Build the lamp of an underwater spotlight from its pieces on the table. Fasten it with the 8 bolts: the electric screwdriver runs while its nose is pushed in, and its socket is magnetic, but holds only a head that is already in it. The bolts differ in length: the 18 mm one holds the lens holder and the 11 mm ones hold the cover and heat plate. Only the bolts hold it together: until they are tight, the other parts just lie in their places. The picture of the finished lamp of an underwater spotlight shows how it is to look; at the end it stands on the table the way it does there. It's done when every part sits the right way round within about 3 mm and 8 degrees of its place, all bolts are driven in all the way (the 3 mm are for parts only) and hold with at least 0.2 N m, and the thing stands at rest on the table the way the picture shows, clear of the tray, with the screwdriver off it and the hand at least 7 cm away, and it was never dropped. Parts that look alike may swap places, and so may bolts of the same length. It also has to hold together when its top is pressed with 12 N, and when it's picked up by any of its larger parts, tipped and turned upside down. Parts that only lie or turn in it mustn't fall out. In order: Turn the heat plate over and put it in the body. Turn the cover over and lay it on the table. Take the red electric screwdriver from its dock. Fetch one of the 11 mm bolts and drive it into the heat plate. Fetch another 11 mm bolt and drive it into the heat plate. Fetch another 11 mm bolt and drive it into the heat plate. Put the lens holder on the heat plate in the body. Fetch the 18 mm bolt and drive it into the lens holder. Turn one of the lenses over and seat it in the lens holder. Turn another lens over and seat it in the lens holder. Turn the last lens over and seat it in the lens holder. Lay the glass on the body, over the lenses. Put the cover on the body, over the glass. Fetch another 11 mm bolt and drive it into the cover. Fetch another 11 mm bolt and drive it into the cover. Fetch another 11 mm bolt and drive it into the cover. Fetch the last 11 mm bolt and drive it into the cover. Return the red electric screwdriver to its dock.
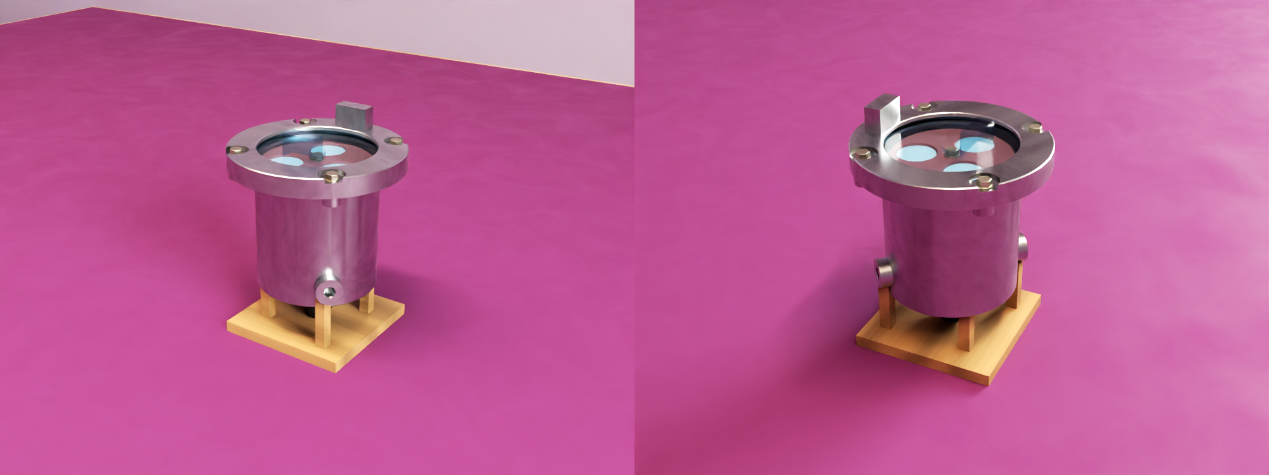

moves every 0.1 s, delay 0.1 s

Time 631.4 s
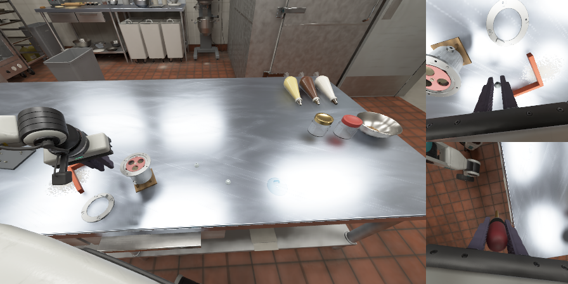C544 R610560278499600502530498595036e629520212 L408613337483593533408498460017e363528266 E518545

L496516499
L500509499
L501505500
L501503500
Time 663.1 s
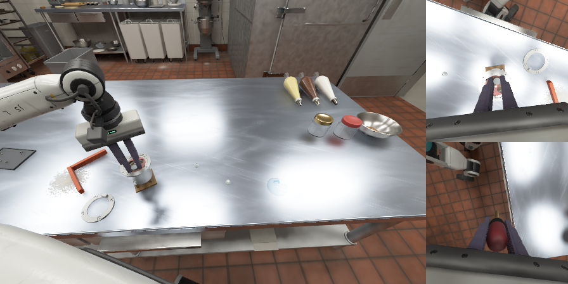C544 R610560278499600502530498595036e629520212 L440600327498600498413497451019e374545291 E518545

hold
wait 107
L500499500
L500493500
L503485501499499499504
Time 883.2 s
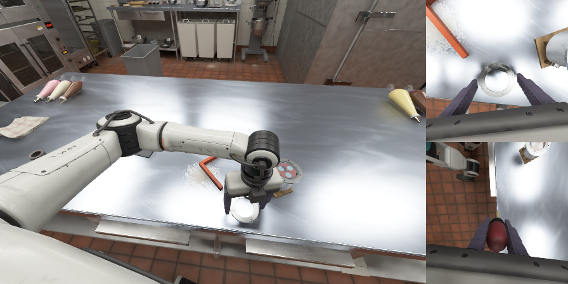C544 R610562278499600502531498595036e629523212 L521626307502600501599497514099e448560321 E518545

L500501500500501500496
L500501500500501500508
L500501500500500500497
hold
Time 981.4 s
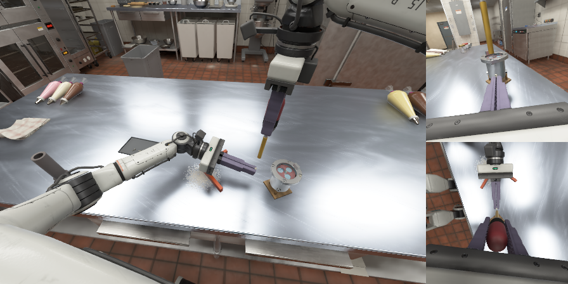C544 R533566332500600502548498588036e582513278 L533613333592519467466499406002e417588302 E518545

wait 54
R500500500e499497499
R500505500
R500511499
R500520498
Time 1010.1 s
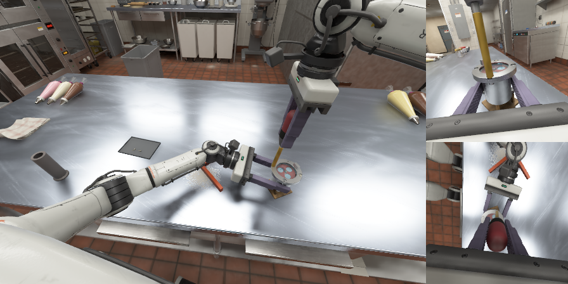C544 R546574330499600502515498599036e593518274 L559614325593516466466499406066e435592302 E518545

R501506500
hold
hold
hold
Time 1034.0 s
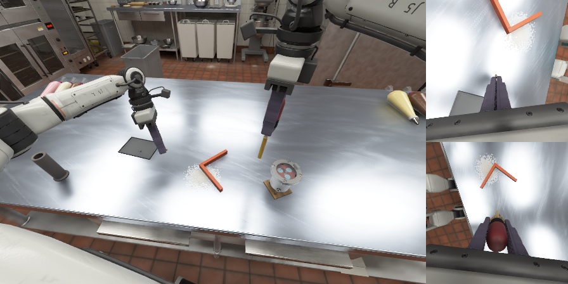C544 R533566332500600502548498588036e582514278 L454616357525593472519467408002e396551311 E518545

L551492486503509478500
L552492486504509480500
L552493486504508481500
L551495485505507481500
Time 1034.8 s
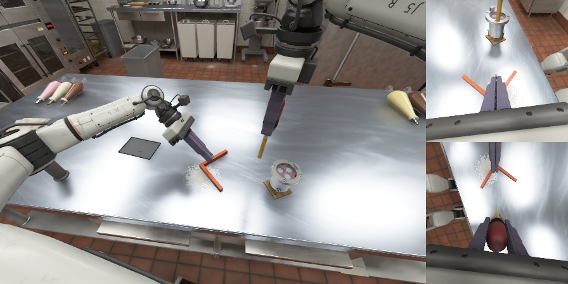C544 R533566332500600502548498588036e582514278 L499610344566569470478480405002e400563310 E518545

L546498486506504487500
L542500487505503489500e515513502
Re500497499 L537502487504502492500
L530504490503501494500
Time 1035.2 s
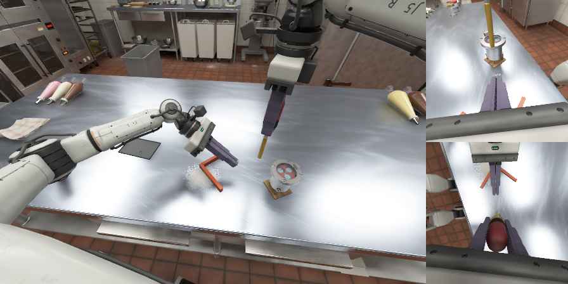C544 R534566332500600502548498588036e582514278 L520609337576558470468493405002e407570310 E518545

L523506493502501496500
L515507496
L510506497
L506504498
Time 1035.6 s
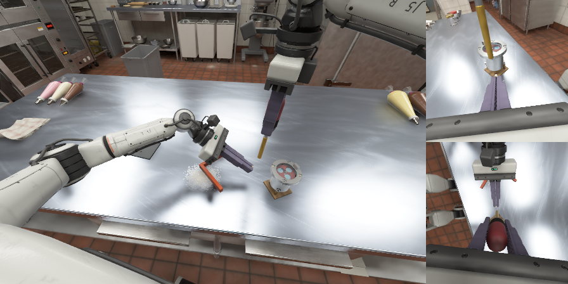C544 R533566332500600502548498588036e582514278 L531611334579554471466498406002e413574311 E518545

L504503499
L503502500
hold
hold
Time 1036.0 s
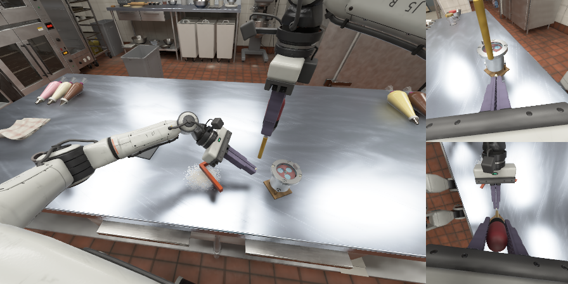C544 R533566332500600502548498588036e582514278 L533613333579554471467498406002e415575311 E518545

hold
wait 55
R500500500
R500505499
R501512499
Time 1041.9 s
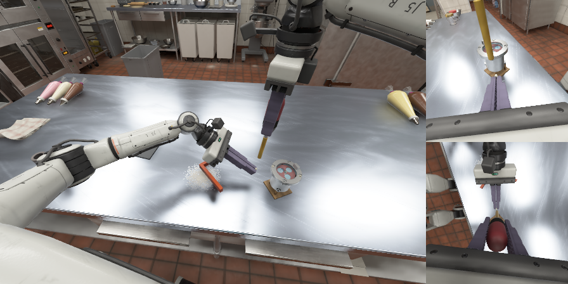C544 R533566332500600502548498588036e582514278 L533613333579554471467498406002e415575311 E518545

R501520500
R500523499
R500520499
R500515500
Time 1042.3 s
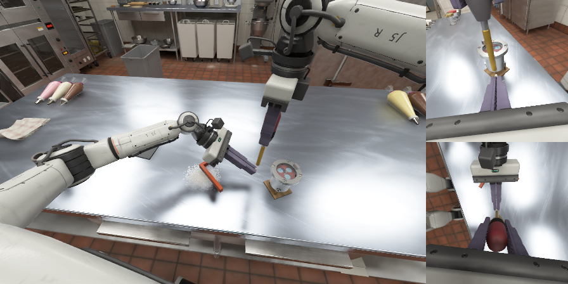C544 R534575331500600502548498588036e584518278 L533613333579554471467498406002e415575311 E518545

R500509499
R499505499
R500502500
R500502500
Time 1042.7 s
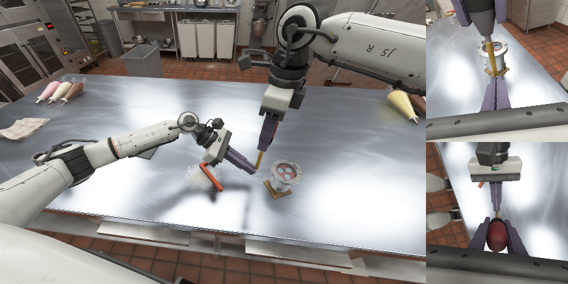C544 R534579331500600502548498588036e585520279 L533613333579554471467498406002e415575311 E518545

L500498500
hold
hold
hold
hold
hold
R500501500
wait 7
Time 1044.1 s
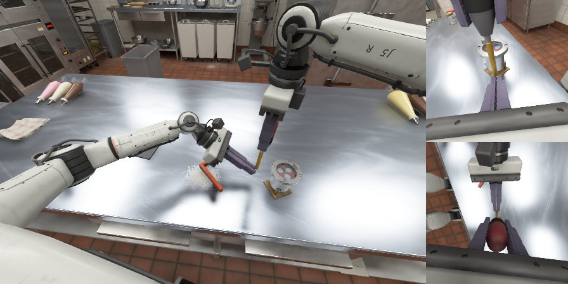C544 R534579331500600502548498588036e585520279 L533613333579554471467498406002e415575311 E518545

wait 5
R499501499
R497502499
hold
R499501499499499501500
R501501500500491501500
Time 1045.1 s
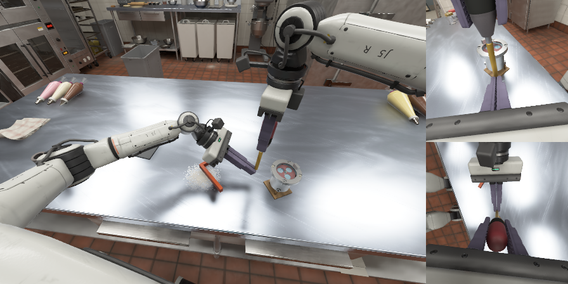C544 R533580331501600502548498588036e585520279 L533613333579554471467498406002e415575311 E518545

R501501500500482501500
R501500500499478501500
R500500500499479500500
R500500499500486500500
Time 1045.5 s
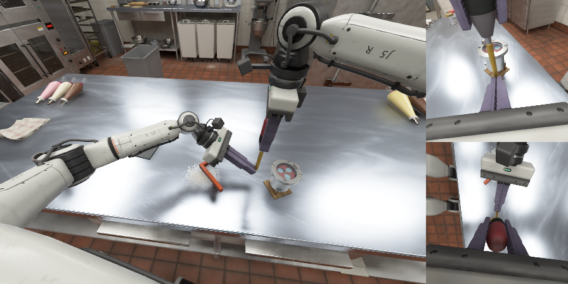C544 R534580332499600501523499597036e585521279 L533613333579554471467498406002e415575311 E518545

R500500499
hold
hold
hold
hold
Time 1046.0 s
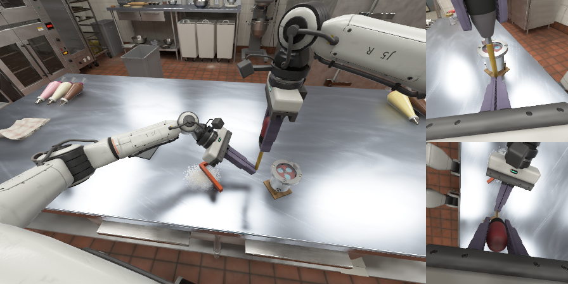C544 R534580331499600502515498599036e586522279 L533613333579554471467498406002e415575311 E518545

hold
hold
hold
hold
hold
hold
hold
hold
hold
hold
hold
hold
hold
R500498500
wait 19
L500501500500500500540
L500501500500500500540
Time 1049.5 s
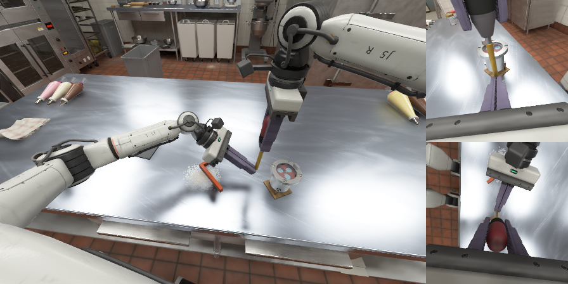C544 R534580332499600502515498599036e585522279 L533613333579554471467498406002e415575311 E518545

L500501500500500500540
L500500500500500500540
L500499499500500500540
L500499499500500500540
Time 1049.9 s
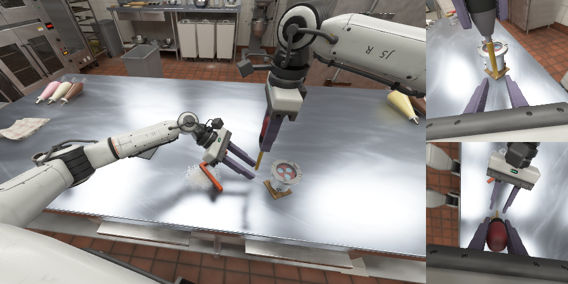C544 R534579332499600501515499599036e585522279 L533613333579553471467498406042e415575311 E518545

L500500500500500500540
L500500500500500500534
hold
hold
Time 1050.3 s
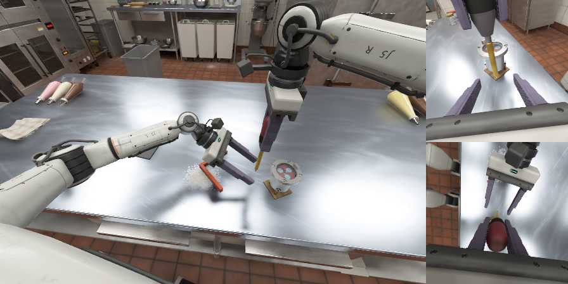C544 R534579332499600502515499599036e585522279 L533613333579553471467498406082e415575311 E518545

hold
hold
hold
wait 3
R500496500
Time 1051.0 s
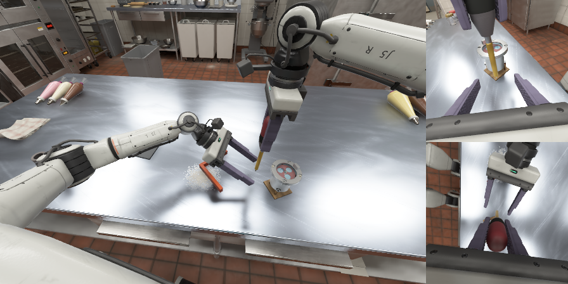C544 R534579332499600502515499599036e585522279 L533613333579553471467498406086e415575311 E518545

R500488500
R500480499
R502475497
R506477494 L503500499500500499500
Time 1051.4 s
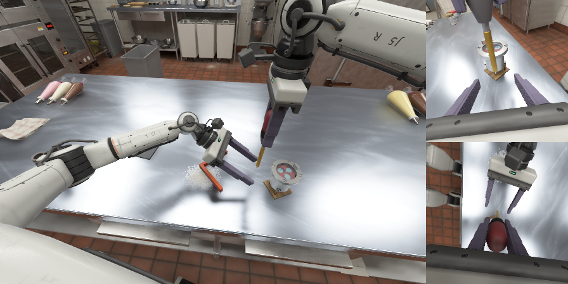C544 R534574331499600502515499599036e585519279 L533613333579553471467498406086e415575311 E518545

R514486487 L510500497498500495500
R521494481 L517500494497500490500
R525498477 L524500492496500486500
R525499476 L528499491495500483500
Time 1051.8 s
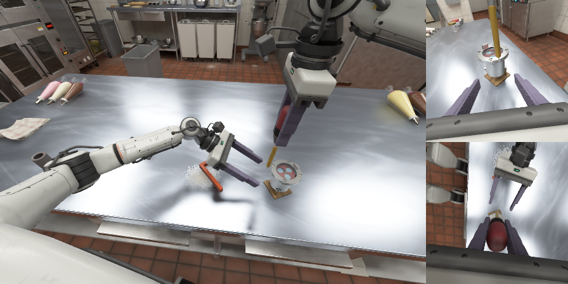C544 R541568325499600502515498599036e591517275 L538613331584544469466499406086e417578309 E518545

R523500478 L528499491494499483500
R518501483 L527500491495499485500
R509503491 L527502492497500489500
R503504497 L526503493498500494500
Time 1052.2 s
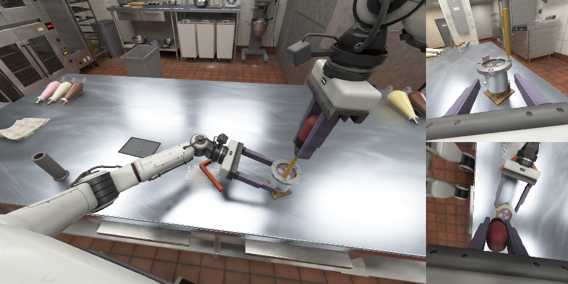C544 R550569316499600502515498599036e602518267 L551613327592520466466499406086e426590303 E518545

L521503494
L515503495
L507501498
hold
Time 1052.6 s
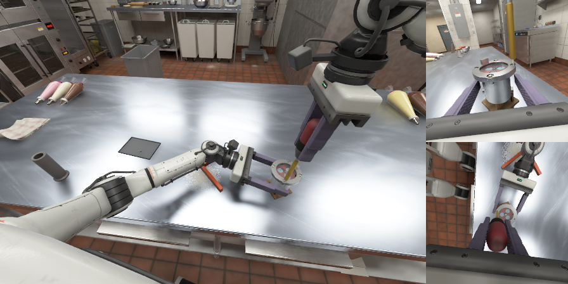C544 R550570316499600501515499599036e603519266 L559614325593516466466499406086e435592301 E518545

hold
L500500500500500500460
L500500500500500500460
L500500500500500500460
hold
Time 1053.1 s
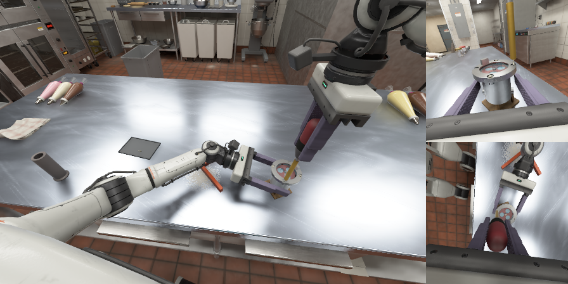C544 R550570316499600502515499599036e603518266 L559614325593517466466499406086e435592301 E518545

L500500500500500500460
L500500500500500500490
L500500500500500500490
L500500500500500500490
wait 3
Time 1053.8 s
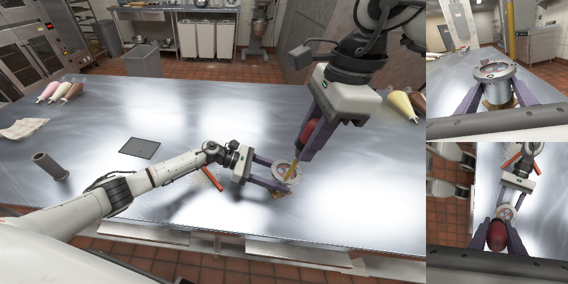C544 R550570316499600502515499599036e603518266 L559614325593517466466499406066e435592301 E518545

hold
hold
hold
hold
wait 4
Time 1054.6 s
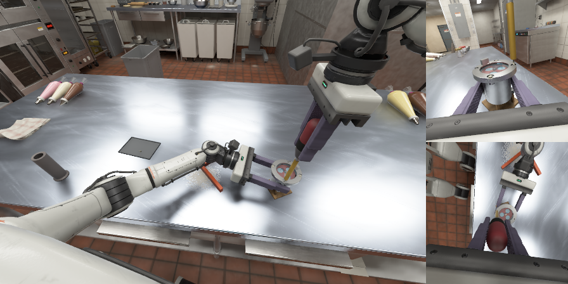C544 R550570316499600502515499599036e603518266 L559614325593517466466499406066e435592301 E518545

hold
hold
hold
hold
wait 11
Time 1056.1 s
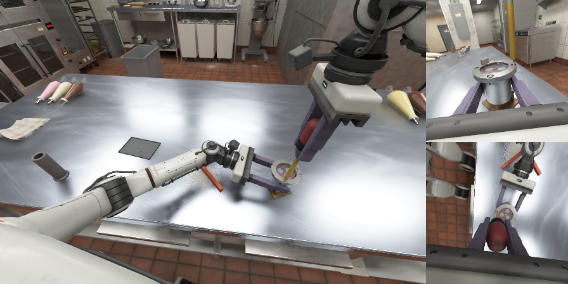C544 R550570316499600502515499599036e603518266 L559614325593517466466499406066e435592301 E518545

hold
hold
hold
hold
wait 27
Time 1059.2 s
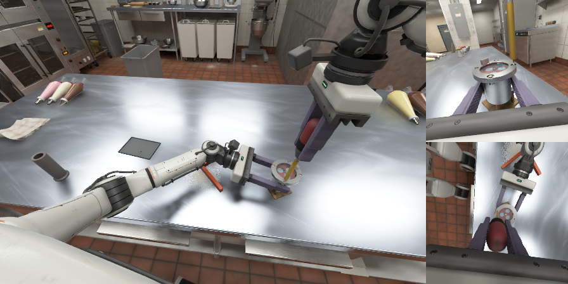C544 R550570316499600502515499599036e603518266 L559614325593517466466499406066e435592301 E518545

hold
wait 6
R499500500
R499502500
R500503500
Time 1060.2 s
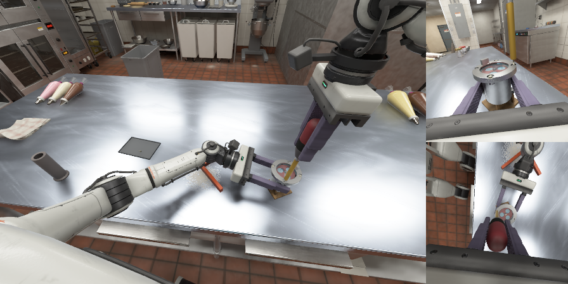C544 R550570316499600502515499599036e603519266 L559614325593517466466499406066e435592301 E518545

R500502500
hold
hold
R500499500
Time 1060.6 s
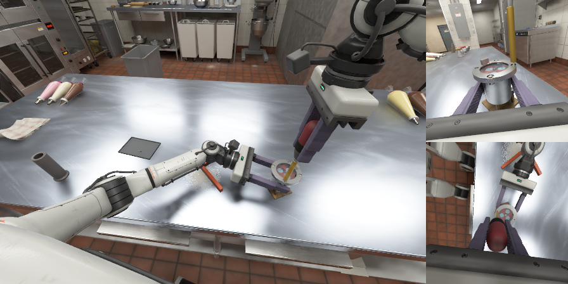C544 R550571316499600502515499599036e603519267 L559614325593517466466499406066e435592301 E518545

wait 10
R500500500
R500503500
R500506500
R500506500
R500507500
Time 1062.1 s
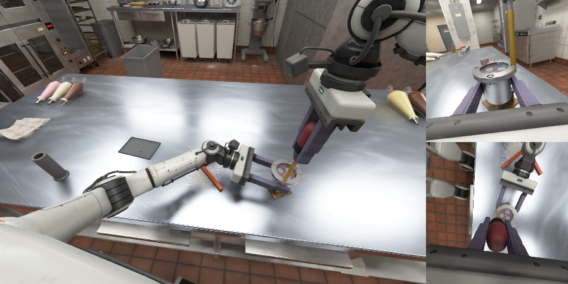C544 R550573316499600502515499599036e603520267 L559614325593517466466499406066e435592302 E518545

R500507500
hold
hold
R500505500
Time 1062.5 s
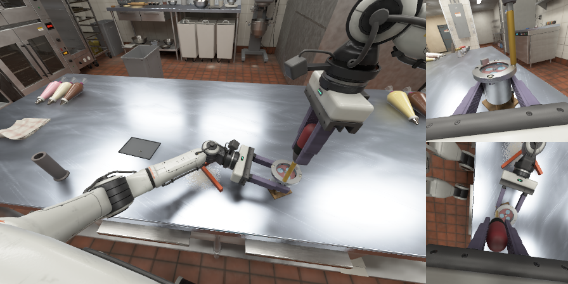C544 R550574316499600502515499599036e604520267 L559614325593517466466499406066e436592302 E518545

R500506500
hold
hold
hold
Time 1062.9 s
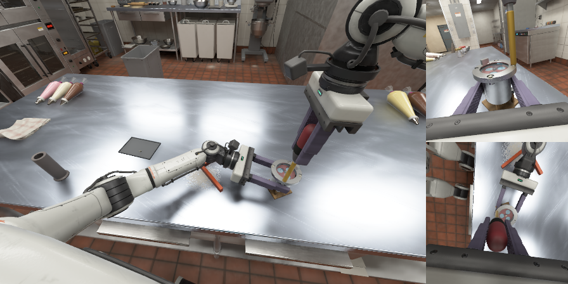C544 R550574316499600502515499599036e604520267 L559614325593517466466499406066e436592302 E518545

hold
R500506500
hold
hold
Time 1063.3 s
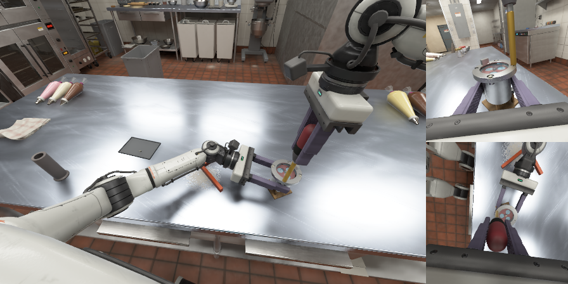C544 R550574316499600502515499599036e604520267 L559614325593517466466499406066e436592302 E518545

hold
hold
hold
hold
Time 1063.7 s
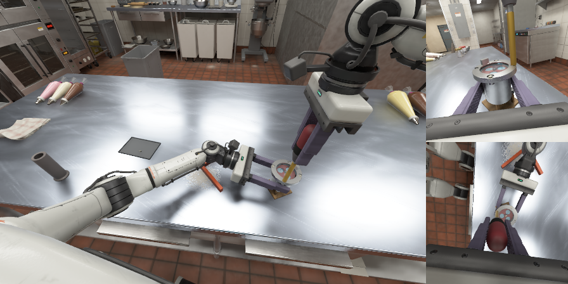C544 R550574316499600502515499599036e604520267 L559614325593517466466499406066e436592302 E518545

hold
hold
R500506500
hold
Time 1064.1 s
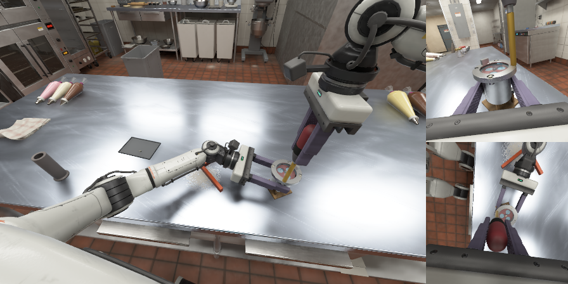C544 R550574316499600502515499599036e604521267 L559614325593517466466499406066e436592302 E518545

R500505500
hold
R500505500
hold
